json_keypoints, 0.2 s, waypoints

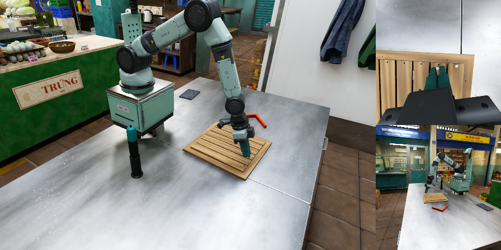R 539 16 70, 34 5 -94, 16 -99 1, 6. Camera 711 -725 649, -45 72 -53, 84 54 2
{"arm": {"points": [498.2, 10.3, 182.4, 537.1, 28.7, 69.6, 541.2, 3.0, 69.8]}}

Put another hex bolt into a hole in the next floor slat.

{"arm": {"points": [498.4, 12.4, 170.3, 538.5, 25.4, 57.5, 541.5, 5.6, 58.0]}}
